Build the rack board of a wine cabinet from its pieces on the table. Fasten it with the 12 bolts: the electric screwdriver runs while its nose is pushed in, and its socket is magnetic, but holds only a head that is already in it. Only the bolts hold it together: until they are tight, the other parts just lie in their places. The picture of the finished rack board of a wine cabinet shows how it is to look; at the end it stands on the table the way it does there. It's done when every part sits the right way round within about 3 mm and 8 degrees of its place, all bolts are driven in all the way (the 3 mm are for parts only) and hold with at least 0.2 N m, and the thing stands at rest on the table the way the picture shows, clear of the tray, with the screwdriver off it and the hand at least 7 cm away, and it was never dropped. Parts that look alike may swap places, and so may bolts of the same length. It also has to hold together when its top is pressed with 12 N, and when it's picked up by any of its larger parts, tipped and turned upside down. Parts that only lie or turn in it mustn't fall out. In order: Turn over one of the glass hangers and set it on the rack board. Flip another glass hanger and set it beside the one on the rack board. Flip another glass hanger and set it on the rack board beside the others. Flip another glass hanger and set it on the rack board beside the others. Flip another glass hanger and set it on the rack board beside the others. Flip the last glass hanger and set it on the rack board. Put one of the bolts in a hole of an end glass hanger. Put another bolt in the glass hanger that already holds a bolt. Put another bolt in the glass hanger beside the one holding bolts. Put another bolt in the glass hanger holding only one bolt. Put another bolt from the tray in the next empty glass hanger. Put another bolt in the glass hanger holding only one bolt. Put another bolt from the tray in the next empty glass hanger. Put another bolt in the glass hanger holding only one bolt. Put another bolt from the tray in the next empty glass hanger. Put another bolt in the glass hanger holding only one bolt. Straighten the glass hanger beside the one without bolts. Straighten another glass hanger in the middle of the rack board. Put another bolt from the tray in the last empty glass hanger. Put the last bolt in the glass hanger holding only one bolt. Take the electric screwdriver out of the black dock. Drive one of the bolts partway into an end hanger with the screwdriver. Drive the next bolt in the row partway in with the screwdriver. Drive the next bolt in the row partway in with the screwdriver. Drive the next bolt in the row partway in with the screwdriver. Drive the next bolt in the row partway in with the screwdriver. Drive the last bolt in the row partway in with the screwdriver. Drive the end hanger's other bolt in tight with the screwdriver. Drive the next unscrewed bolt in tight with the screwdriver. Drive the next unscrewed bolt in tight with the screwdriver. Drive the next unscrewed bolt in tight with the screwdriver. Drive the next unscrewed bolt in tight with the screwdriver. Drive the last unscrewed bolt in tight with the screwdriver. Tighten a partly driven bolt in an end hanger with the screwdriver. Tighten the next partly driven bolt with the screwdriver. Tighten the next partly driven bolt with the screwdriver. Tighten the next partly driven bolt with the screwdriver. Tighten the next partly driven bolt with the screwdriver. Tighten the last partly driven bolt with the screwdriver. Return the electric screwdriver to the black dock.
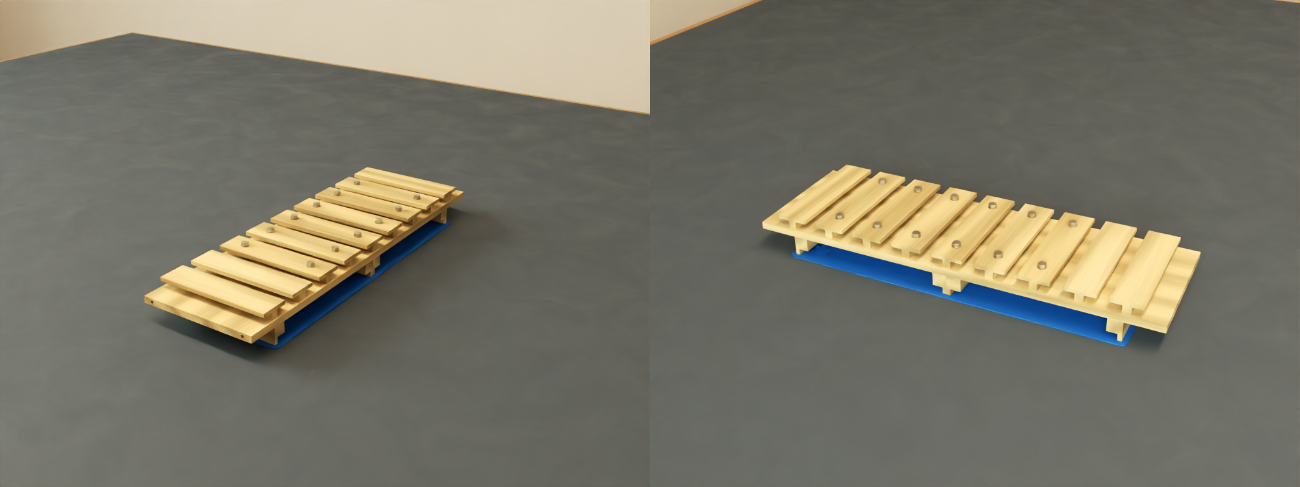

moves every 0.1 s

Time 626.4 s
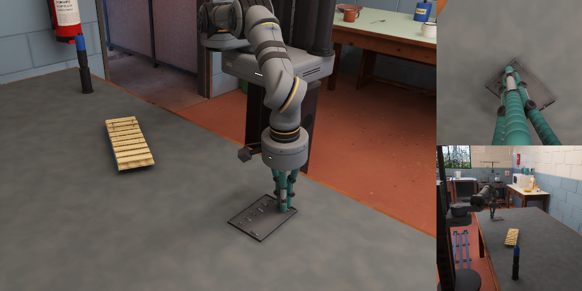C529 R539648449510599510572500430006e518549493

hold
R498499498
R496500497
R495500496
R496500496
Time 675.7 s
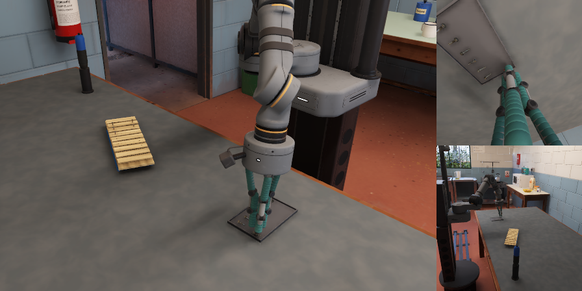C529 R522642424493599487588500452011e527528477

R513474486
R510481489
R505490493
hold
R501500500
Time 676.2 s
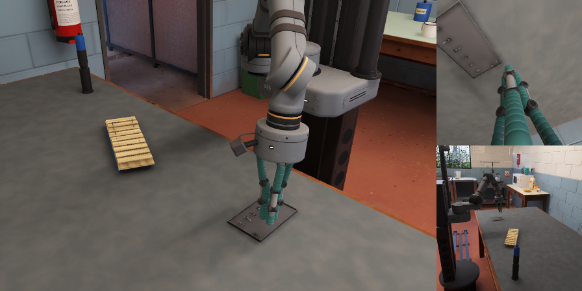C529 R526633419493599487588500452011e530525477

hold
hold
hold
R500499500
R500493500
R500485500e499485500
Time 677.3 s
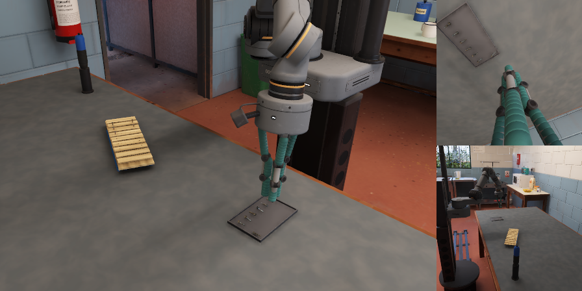C529 R526617419493599487588499452011e531511477

R500488500
R500496500
hold
hold
hold
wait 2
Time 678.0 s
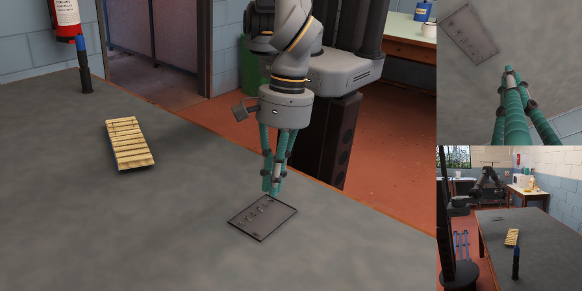C529 R526615419493599487588500452011e531508477

B500499500
B500490500
B501475500
B502461500
B501456501
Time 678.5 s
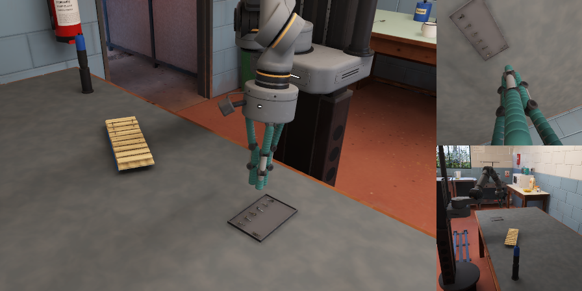C529 R518616427493599487588500452011e525508483

B501461501
B501476500
hold
hold
hold
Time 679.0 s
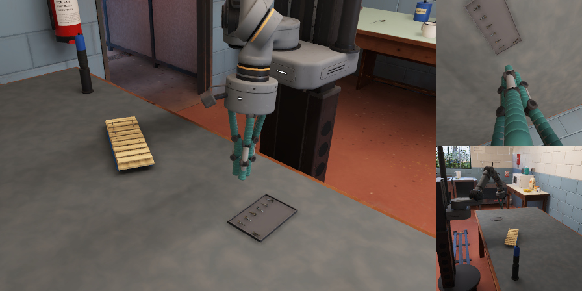C529 R512616433493599487588500453011e517508492

hold
hold
hold
hold
hold
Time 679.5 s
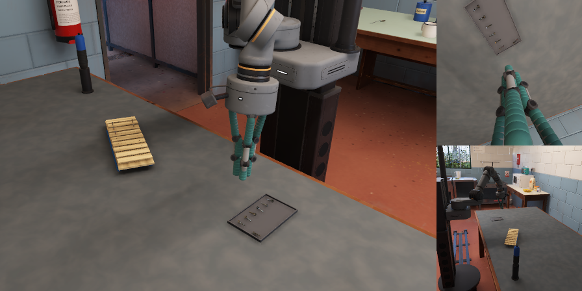C529 R512615433493599487588500452011e517508491

hold
hold
hold
hold
R502507497
R505517494
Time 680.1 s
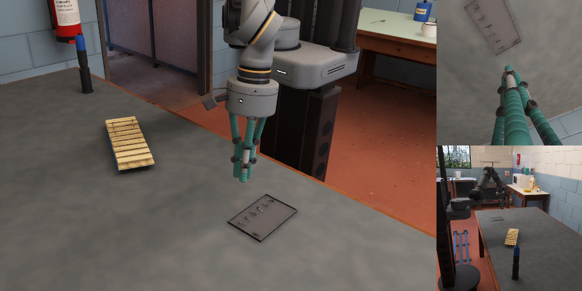C529 R513617433493599487588500452011e517509491

R509528490
R511534487
R511532487
R510525489499500501500
R506514493
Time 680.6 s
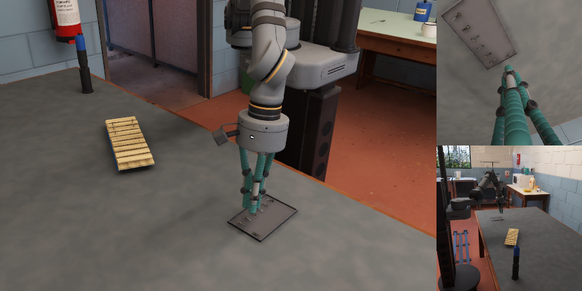C529 R518633427492599487588501452011e521520481

hold
R500500499
hold
hold
hold
hold
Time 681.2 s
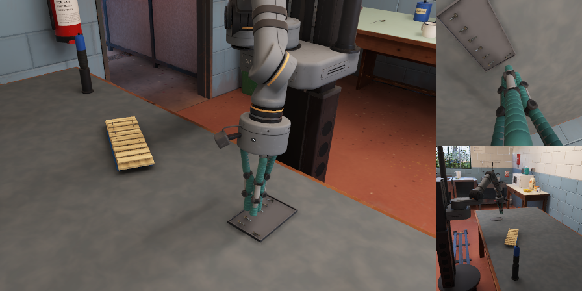C529 R518633426492599487588500453011e522521480

hold
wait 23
R500498500
R500495501
R500494504502502500500
R500494509504507500500
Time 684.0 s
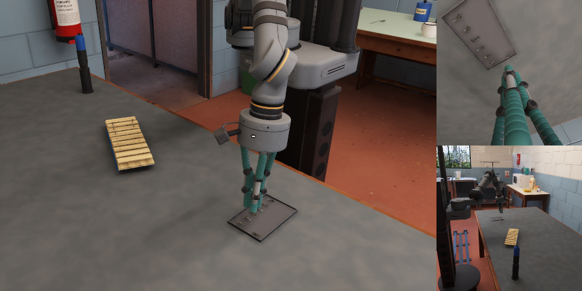C529 R518631428492599489587501450011e522520481

R498497517508513501500
R496503525512518501500
R496507525512517500500
R497507520509513500500
R499504513505508500500
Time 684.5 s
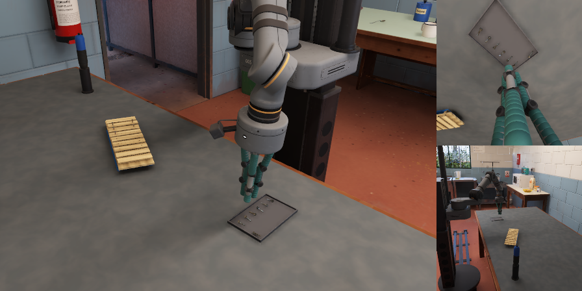C529 R516633438491599508571512430011e522521478

hold
R500500501501501500500
R500500500
hold
hold
R500500500
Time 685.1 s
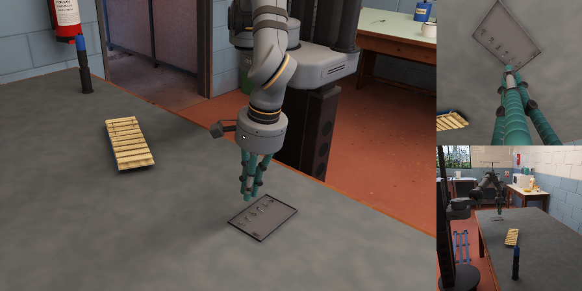C529 R517633439491599509570513429011e522522477

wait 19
R500504500
R500512500
R500518500
R499522499
R498522498
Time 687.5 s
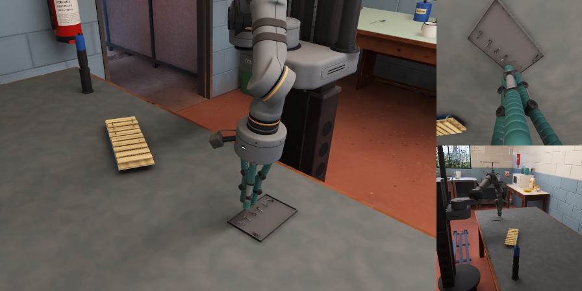C529 R517639439491599509570513429011e522526475

R498520498
R498513498
R499505499
hold
hold
